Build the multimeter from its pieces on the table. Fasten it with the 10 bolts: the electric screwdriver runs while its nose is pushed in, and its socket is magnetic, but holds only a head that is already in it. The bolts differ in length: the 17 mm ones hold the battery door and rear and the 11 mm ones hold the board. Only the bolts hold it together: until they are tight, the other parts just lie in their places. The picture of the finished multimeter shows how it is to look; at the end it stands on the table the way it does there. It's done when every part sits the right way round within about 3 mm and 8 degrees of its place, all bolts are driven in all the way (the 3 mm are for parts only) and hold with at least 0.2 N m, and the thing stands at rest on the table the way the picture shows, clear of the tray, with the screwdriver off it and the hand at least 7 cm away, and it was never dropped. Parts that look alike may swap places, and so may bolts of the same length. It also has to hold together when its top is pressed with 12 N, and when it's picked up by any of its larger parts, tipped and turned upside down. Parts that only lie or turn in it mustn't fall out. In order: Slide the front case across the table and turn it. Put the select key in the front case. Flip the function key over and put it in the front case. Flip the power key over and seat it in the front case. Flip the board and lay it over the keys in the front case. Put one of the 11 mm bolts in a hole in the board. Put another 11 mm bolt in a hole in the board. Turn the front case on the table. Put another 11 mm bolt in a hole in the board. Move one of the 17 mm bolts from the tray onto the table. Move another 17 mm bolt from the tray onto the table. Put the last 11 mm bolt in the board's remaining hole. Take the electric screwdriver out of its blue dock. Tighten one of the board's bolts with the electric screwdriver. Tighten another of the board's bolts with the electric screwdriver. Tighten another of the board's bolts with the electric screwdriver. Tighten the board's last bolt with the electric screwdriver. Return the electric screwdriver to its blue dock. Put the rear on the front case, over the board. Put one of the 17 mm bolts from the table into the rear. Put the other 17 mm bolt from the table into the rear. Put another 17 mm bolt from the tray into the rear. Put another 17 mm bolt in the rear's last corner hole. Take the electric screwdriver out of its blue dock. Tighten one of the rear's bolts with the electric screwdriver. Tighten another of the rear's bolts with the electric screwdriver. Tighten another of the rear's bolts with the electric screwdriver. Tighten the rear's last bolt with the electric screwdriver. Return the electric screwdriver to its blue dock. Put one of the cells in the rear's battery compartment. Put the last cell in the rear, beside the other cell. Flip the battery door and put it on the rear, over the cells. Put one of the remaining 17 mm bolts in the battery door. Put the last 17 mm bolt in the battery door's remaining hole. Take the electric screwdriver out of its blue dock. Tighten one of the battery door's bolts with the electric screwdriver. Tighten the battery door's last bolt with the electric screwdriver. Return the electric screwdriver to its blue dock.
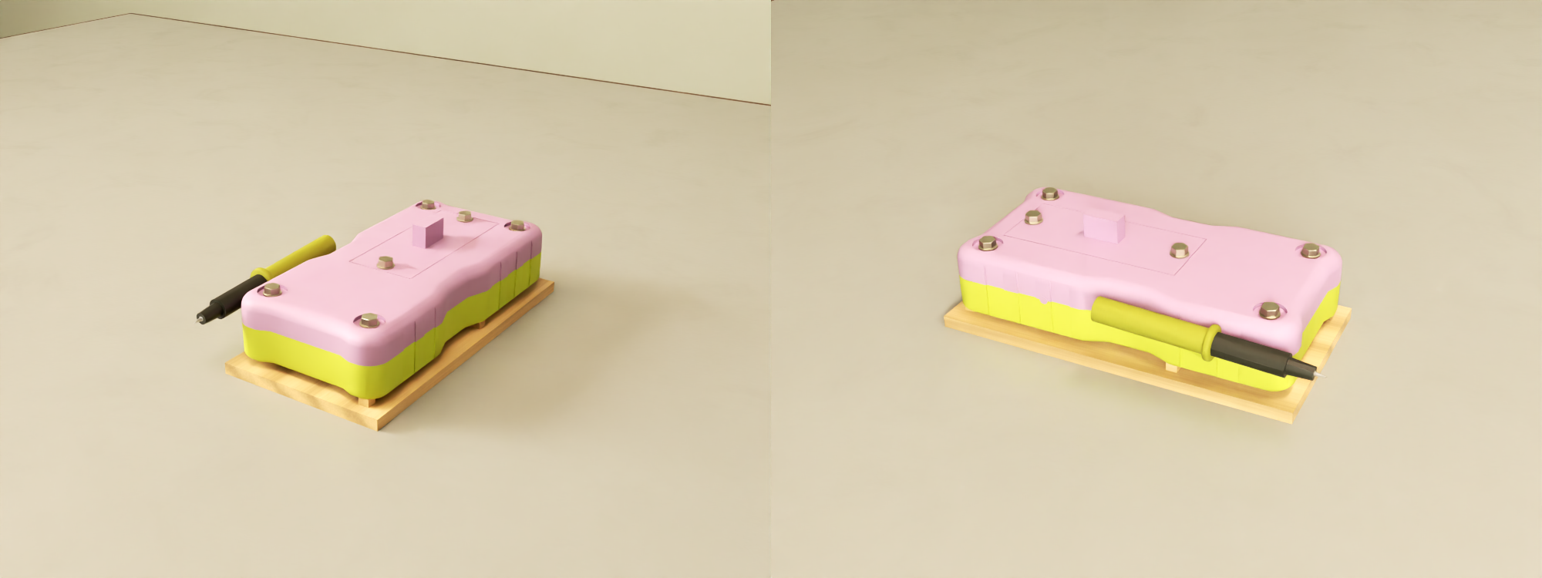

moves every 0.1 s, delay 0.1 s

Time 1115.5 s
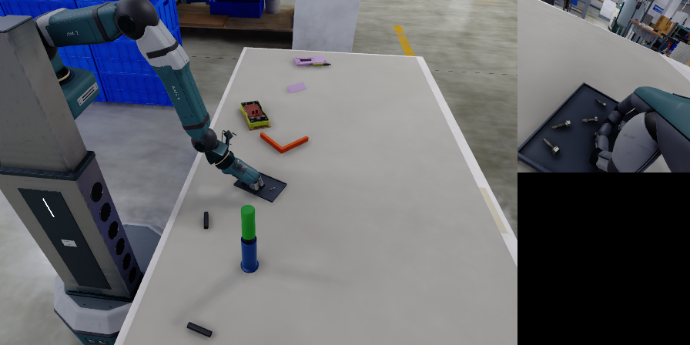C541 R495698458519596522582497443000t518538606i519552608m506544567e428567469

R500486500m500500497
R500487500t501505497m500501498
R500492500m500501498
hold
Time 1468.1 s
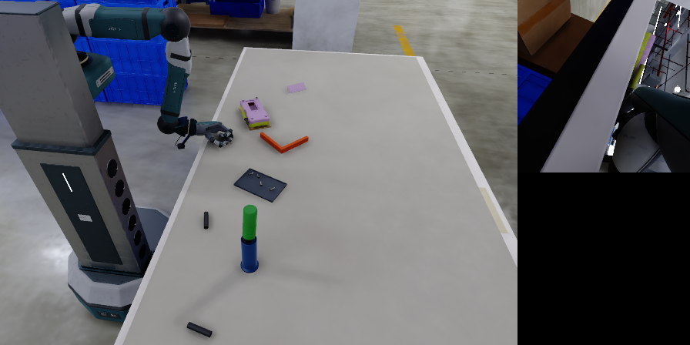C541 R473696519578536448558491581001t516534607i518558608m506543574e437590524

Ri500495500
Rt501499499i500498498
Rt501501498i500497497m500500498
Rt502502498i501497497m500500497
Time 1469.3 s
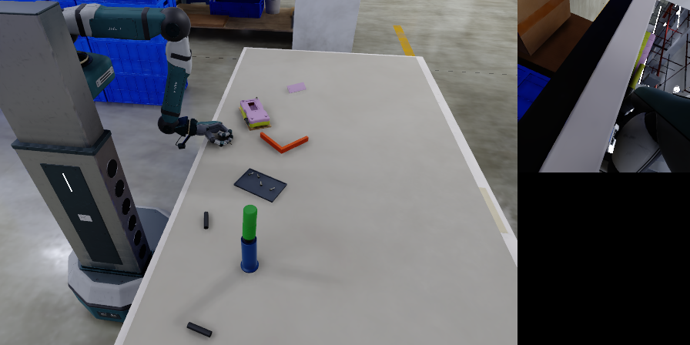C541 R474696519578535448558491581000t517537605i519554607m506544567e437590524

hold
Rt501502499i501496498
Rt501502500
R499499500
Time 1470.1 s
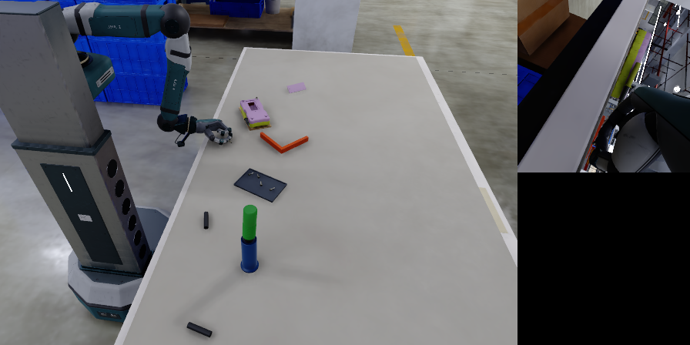C541 R474693519577537448558491581000t518538606i519552608m506544565e437586524

R501492499515506509500m500500501
R500495499516506510500m500500502
R500497500515507510500
R500497499515507510500
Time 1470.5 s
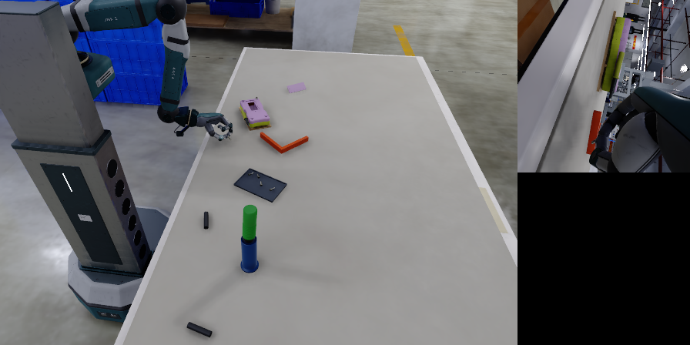C541 R473690519570552451564484575000t518538606i519552608m506544566e436575522

R501496499515508509500
R501496499515509509500
R502497499515509509500
R501497499514509509500
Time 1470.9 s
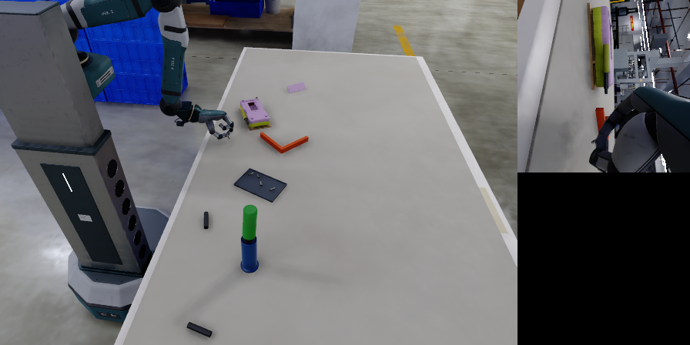C541 R473689519555573459576477561000t518538606i519552608m506544567e434567521

R501497499514510509500m500500501
R501497499514510509500
R501497499514511509500
R500497499513511509500
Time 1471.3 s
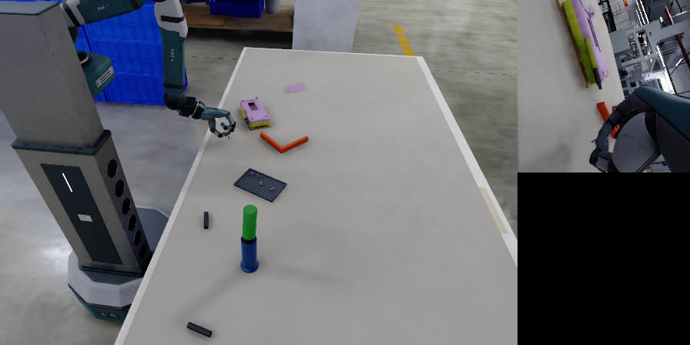C541 R473689519540586469586476545000t518538606i519552608m506544568e432560519

R501497499513511509500
R501498499513512509500
R501498499512512509500
R501498499512512508500
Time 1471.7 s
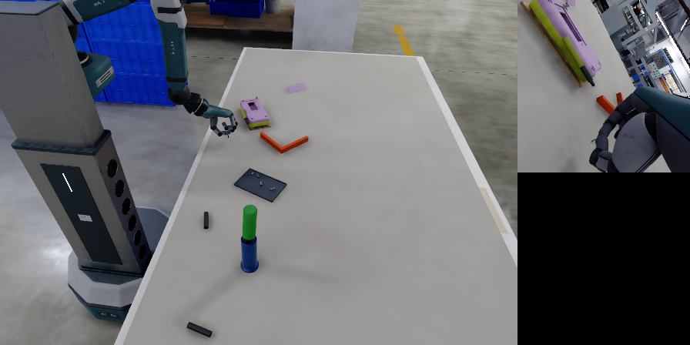C541 R472688519524595482595481526000t518538606i519552608m506544568e430554518

R501498499512513508500
R501498498511513508500
R500498498509511507500
R500499499507508505500
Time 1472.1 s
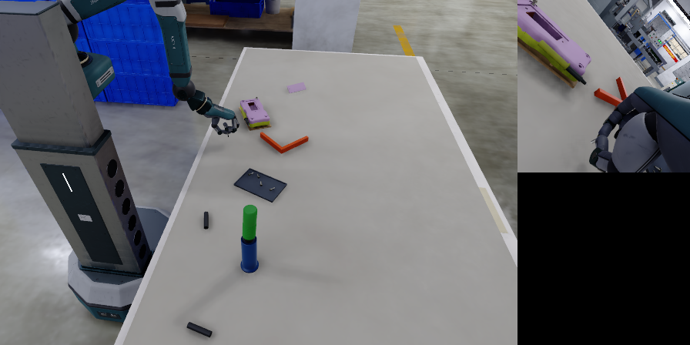C541 R472688520512599494599488508000t518538606i519552608m506544568e428550517

R500500499503504503500
hold
hold
R500499500500500500500
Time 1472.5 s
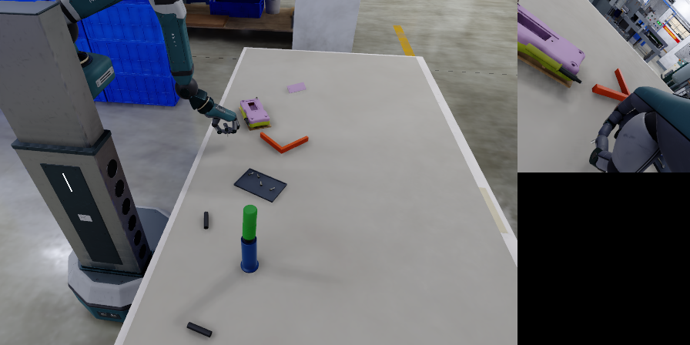C541 R472687519505600501600495498000t518538606i519552608m506544568e427549516

Ri500499500
hold
hold
Rt500502499
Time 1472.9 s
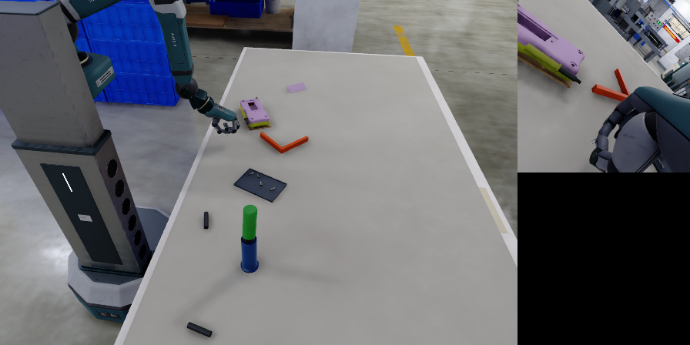C541 R472687519505600501600495497000t518538606i519552608m506544568e427549516

hold
hold
Ri501498499
hold
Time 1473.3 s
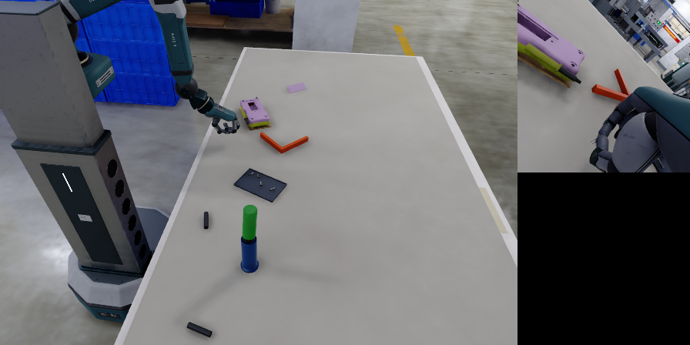C541 R472687519505600501600495498000t518538606i519552608m506544568e427549516

Ri500498499
hold
hold
hold
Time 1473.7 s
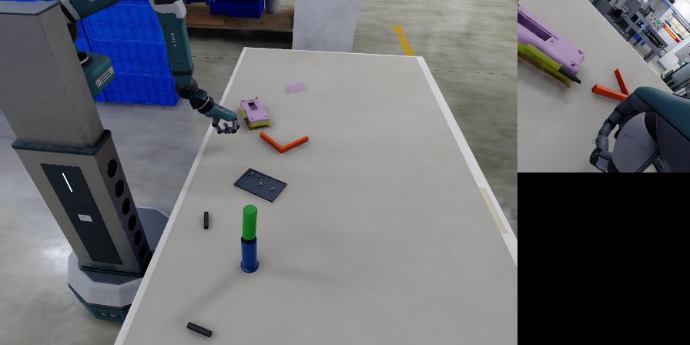C541 R472687519505600501600495498000t518538606i519552608m506544568e427549516

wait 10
R500492500
R500477501m500499501
R505468506500499500500t500501500i500499499m500499502
R514468516500497501500
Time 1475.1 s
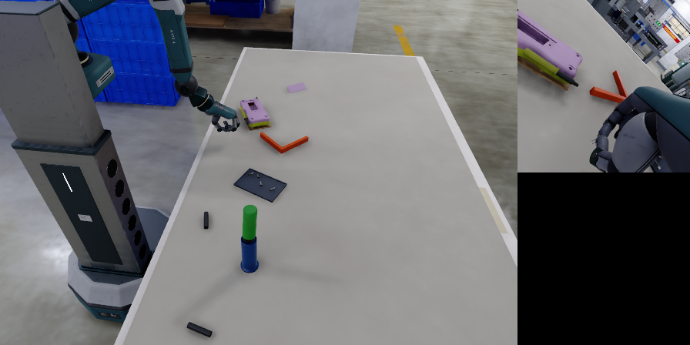C541 R472683519506600501600494498000t518538606i519552608m506544568e425545516

R525477526500495502500m500500502
R533488534500493503500
R536497537500492503500
R537500539500493502500m500500501
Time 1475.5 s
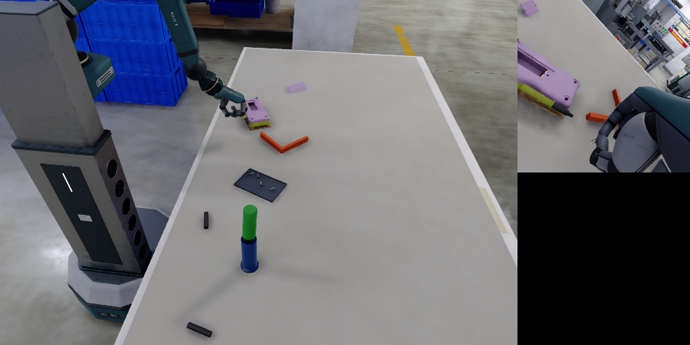C541 R479674527504600501600496503000t518538606i519552608m507543570e421539521

R537500539500493502500
R537499539500494502500
R532504533500495502500i500499500
R521514522500497501500
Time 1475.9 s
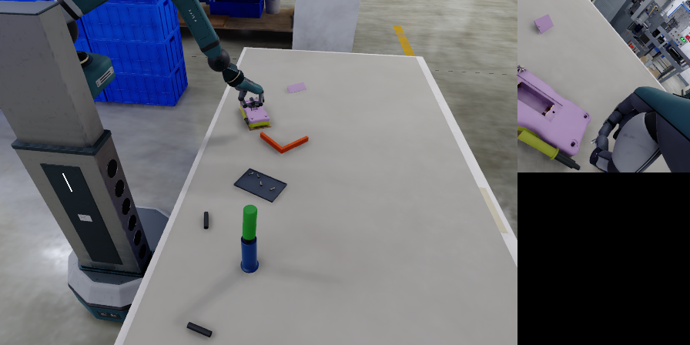C541 R497674544499600501599501514000t518538606i519552608m507543571e424545529

R510517512500498500500m500501501
R503510504
hold
R499500500
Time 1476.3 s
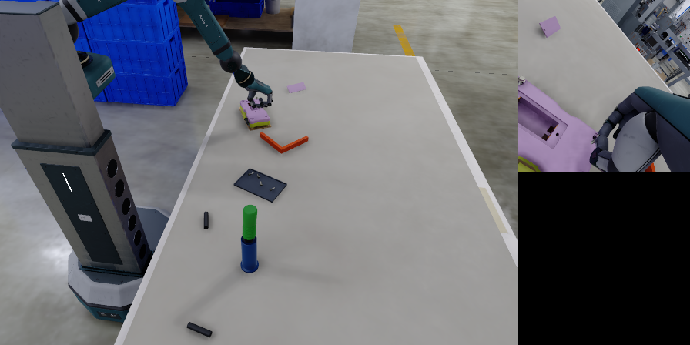C541 R503679550498600500598502518000t518538606i519552608m507544572e427552532

hold
hold
hold
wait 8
R506501499
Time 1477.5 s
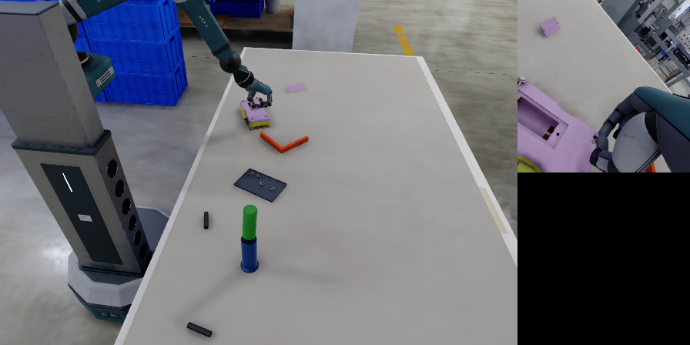C541 R503679550498600501598502518000t518538606i519552608m507544572e427552532

R512503497500501500500
R515504496
R515504496500501500500
R510503497
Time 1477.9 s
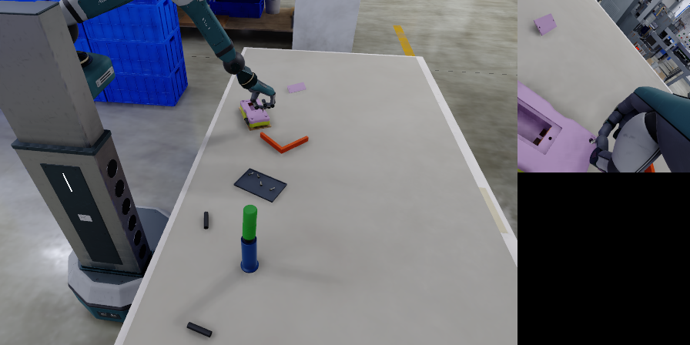C541 R507680549498600501599502517000t518538606i519552608m507544572e429555531

hold
hold
hold
hold
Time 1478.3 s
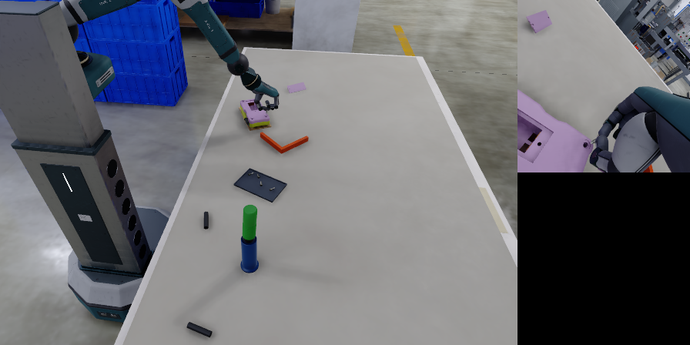C541 R509680548498600500599502516000t518538606i519552608m507544572e430557531

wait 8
R500504500
R500509500
R500509500
hold
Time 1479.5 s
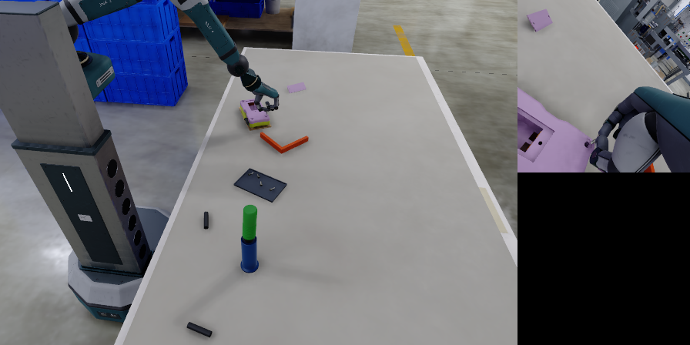C541 R509682548498600500599502516000t518538606i519552608m507544572e430558531

hold
R500500500
hold
hold
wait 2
